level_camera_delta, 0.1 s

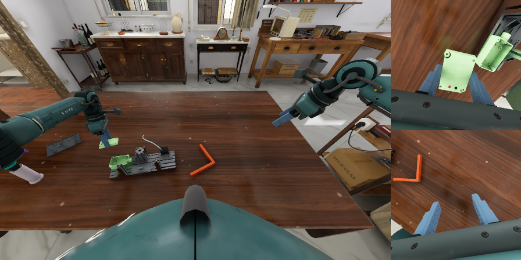R 315 311 370, -30 91 30, 70 -1 71, 60. L -418 481 401, 6 97 -25, 38 -25 -89, 50. Base. Head 0 45. Camera 570, 0 71 71, 100 0 0

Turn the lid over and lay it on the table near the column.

R499500500500500500500 L476522529519517508490 B500500500
